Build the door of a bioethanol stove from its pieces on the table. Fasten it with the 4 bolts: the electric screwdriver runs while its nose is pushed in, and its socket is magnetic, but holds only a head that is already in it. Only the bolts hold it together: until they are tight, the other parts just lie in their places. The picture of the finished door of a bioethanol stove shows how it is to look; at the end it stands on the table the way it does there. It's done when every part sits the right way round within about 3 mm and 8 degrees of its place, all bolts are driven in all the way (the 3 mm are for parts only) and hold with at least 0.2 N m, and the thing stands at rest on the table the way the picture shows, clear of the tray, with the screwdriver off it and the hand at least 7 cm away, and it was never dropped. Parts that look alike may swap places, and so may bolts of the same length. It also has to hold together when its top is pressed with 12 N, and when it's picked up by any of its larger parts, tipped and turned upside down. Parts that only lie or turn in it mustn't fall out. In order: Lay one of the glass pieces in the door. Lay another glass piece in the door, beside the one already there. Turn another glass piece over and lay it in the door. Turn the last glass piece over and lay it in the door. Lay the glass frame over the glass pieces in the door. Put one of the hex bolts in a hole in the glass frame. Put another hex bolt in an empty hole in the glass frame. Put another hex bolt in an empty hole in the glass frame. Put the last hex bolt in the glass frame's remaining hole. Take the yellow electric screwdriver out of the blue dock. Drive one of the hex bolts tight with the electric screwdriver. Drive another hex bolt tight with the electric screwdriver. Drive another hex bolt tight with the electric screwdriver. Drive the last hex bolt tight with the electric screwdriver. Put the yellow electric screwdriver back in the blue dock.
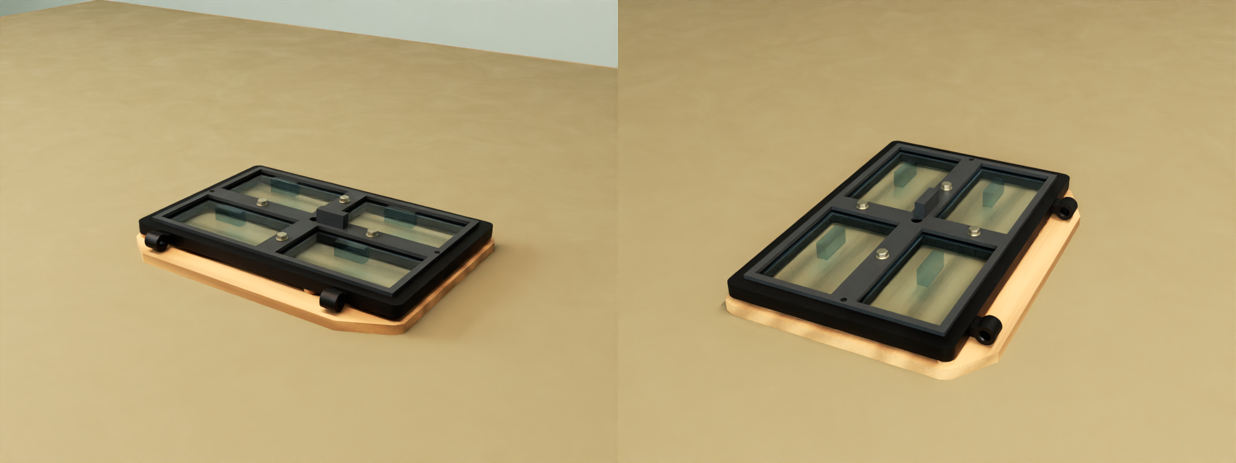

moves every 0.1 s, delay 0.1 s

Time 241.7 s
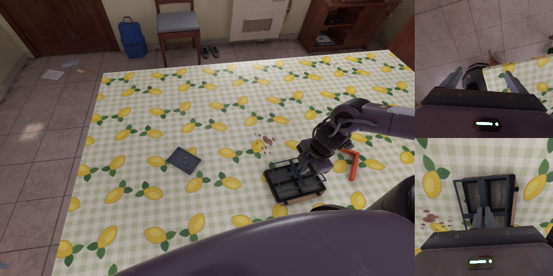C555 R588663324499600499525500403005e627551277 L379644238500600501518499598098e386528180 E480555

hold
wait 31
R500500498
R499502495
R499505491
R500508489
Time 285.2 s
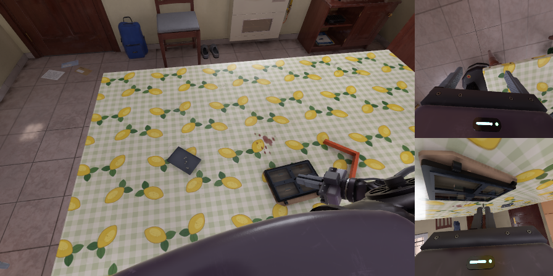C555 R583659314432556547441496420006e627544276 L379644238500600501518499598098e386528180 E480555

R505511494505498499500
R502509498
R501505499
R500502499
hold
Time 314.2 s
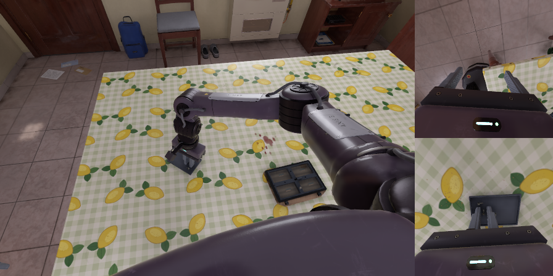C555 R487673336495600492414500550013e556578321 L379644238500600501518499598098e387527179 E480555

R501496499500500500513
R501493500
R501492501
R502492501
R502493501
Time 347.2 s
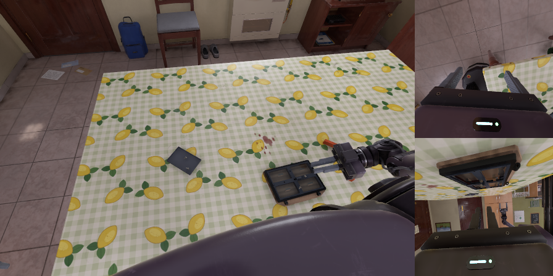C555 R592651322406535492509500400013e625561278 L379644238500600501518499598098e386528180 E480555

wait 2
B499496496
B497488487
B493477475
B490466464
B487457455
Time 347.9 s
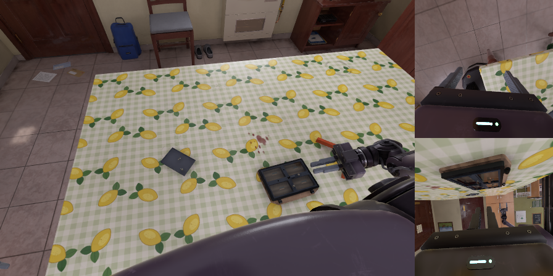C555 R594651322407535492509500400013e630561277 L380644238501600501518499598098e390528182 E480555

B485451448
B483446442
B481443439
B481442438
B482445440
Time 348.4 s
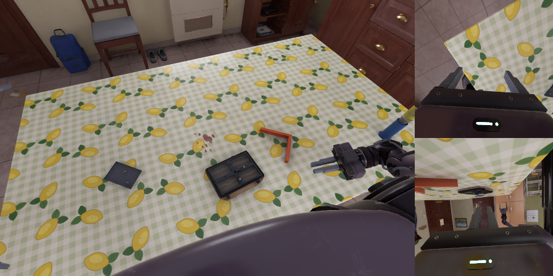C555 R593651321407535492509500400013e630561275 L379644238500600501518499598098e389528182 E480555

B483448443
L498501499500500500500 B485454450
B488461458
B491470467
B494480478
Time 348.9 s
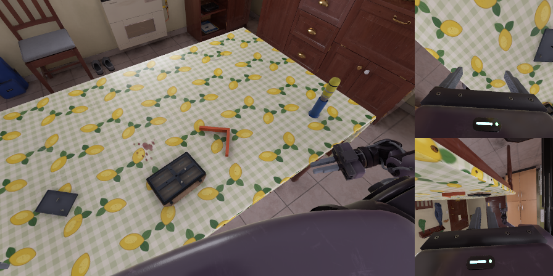C555 R592652321406534492509500400013e626561277 L378643238500600500518500598098e385528181 E480555

R498498499 B498491491
hold
L498501499
hold
hold
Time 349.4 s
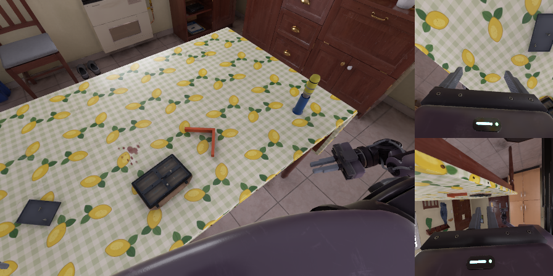C555 R592651322407535492509500400013e625561278 L379644238500600500518500598098e386528180 E480555

hold
hold
hold
hold
hold
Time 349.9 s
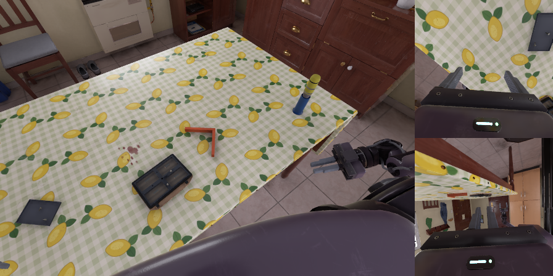C555 R592651322406534492509500400013e625561278 L379644238500600500518500598098e386528180 E480555

hold
hold
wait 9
L501500500
L504500503500502500500
L509501507500505500500
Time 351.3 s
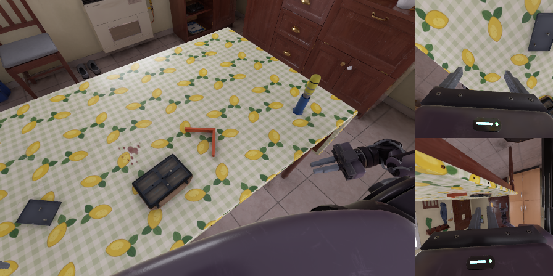C555 R592651322406535492509500400013e625561278 L380644239500600500519500598098e385529180 E480555

L517503513500508500500
L525504520499511500500
L530507525499514500500
L532509528499517500500
L533508529499519500500
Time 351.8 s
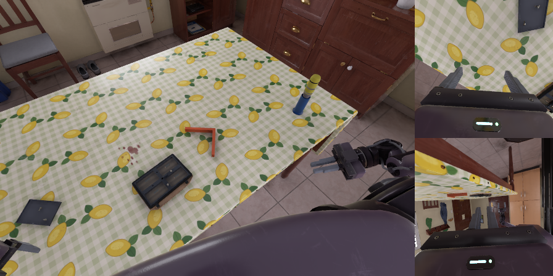C555 R592651322407535492509500400013e625561278 L393647251500600499541501591098e379543187 E480555

L531507531499521500494
L526508534499523500500
L522509536499526500500e499544543
L515511537499529500500e499524547
L506511537499531500500e500511546
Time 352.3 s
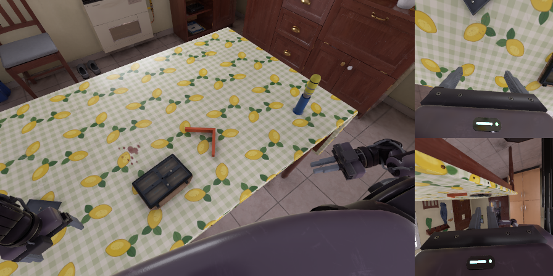C555 R592651322407535492509500400013e625561278 L407652270499600497578503562092e377567208 E480555

L495512534498532500494e501503540
L484512531498533499500e502496535
L473512526498532499494e501490527
L465511521499529499500e500487521
L460510516499526499494e500489516
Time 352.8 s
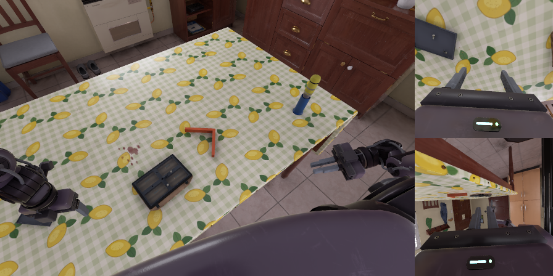C555 R592652321406534492509500400013e625561278 L396659286497600493600503507080e377565225 E480555

L458509513499523499500
L458507510499520499494
L458506507499519499500
L459507505499517499494
L461508504499514499500
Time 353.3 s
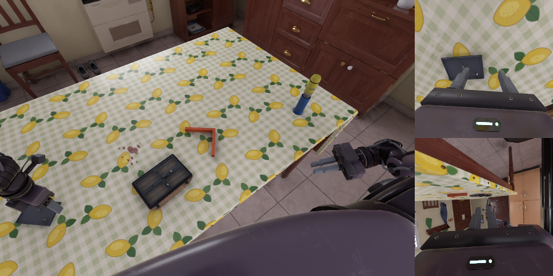C555 R592651321406535492509500400013e625561278 L373663292497600491595500469062e379563231 E480555

L469510502500511500494
L478510501500507500500
L488508500500504500494
L494506499
L498503498500500500494
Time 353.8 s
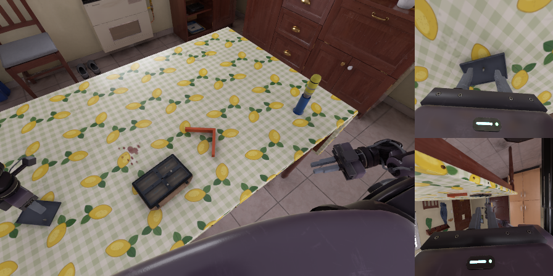C555 R593651321407535492509500400013e625561278 L362668293496600491590500457050e380565235 E480555

hold
L501500499500500500494
hold
L500500499500500500494
hold
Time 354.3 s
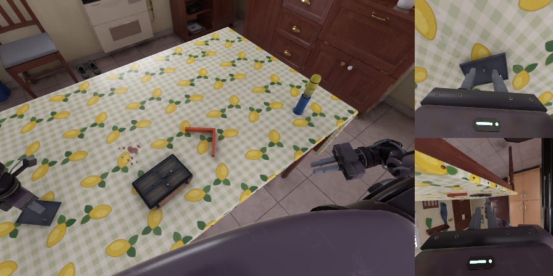C555 R592651321406535492509500400013e625561278 L362668293496600491590499457032e380565236 E480555

L500499499500500500494
hold
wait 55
L500500499500500500495
L500501499
L501502500
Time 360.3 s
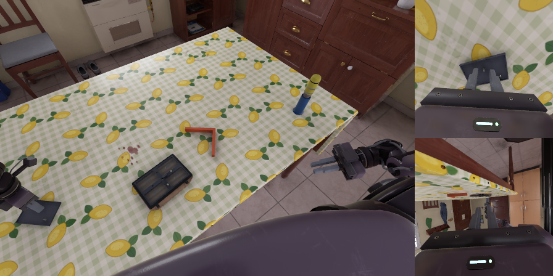C555 R592651321406535492509500400013e625561278 L363669293496599491590499457026e380566236 E480555

L501502501
L501502501
L501503502501500500495
L502503502
L502503502500500500497
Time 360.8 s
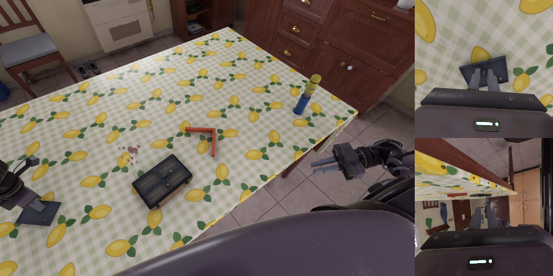C555 R592651321406535492509500400013e625561278 L363670294496600491591500457016e381566237 E480555

L501504501
L500505499
L499504498
L499503499
hold
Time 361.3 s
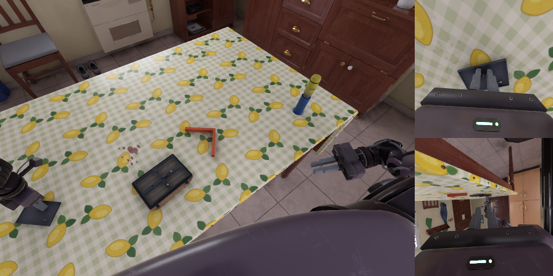C555 R593651321406535492509500400013e625561278 L363673295496600491591499458013e382568238 E480555

L500500499
L500500499501500500496
hold
L500500498500500500500
hold
hold
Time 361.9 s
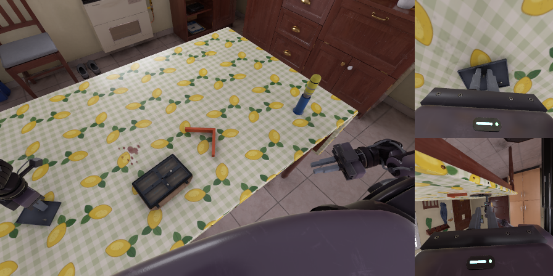C555 R592651321406535492509500400013e625561278 L363673295496600491591500458011e382568238 E480555

L500500499500500500497
hold
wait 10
L500499499
L499499497
L499499496
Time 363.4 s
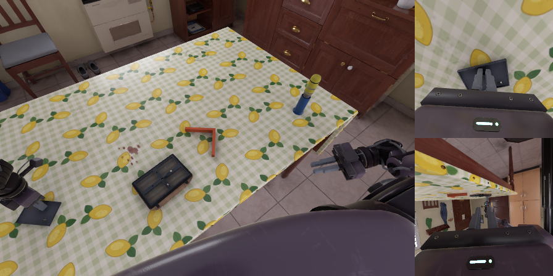C555 R592651321406535492509500400013e625561278 L363672294496600491591500458006e382568238 E480555

L499500496
L499500497500500500507
hold
L500500499
hold
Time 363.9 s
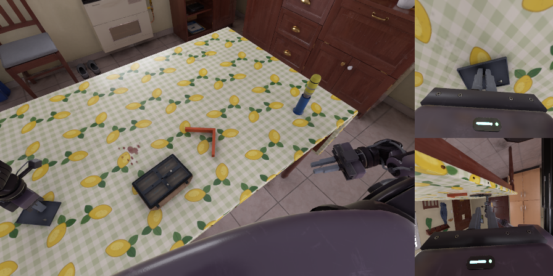C555 R592651321406535492509500400013e625561278 L363673294496600491591500457006e381567237 E480555

hold
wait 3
L500499499
L499497499
L499495499500500500513
L499493497
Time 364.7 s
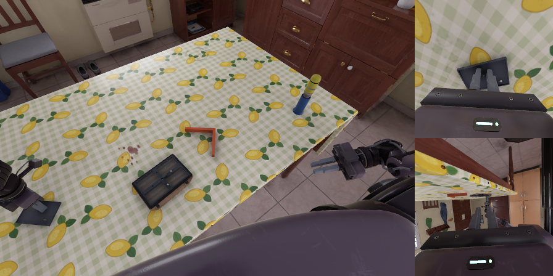C555 R592651321406535492509500400013e625561278 L363672294496600491591500457013e381567237 E480555

L498491495
L498492494
L498494495
L499497497
L500499498
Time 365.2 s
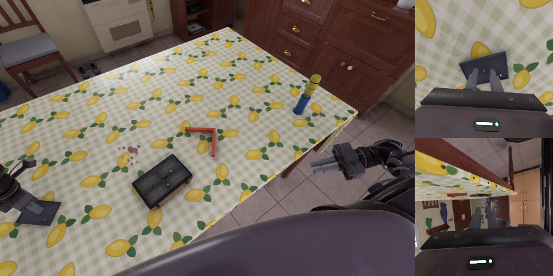C555 R593651321406535492509500400013e625561278 L362668292496600491591500457026e380565234 E480555

hold
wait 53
L500500499500500500495
L500500500
L501501502
L501503503501501500500
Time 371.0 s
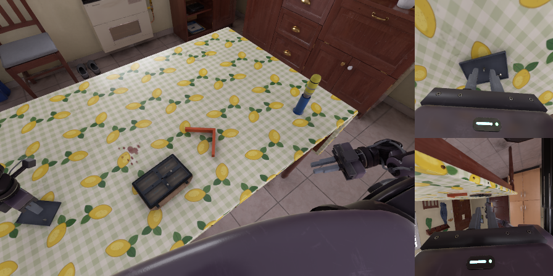C555 R593651321406535492509500400013e625561278 L362669292496599491591500458021e380565235 E480555

L502503503501501500495
L502503502500501500500
L501503502500501500497
L501504501
L501504500
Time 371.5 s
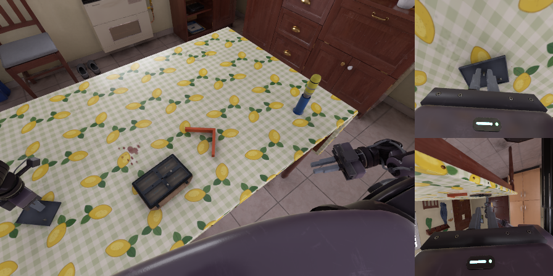C555 R592651321406535492509500400013e625561278 L363671294496600491590500456013e381567237 E480555

L500504500
L500503499
L500503499
hold
hold
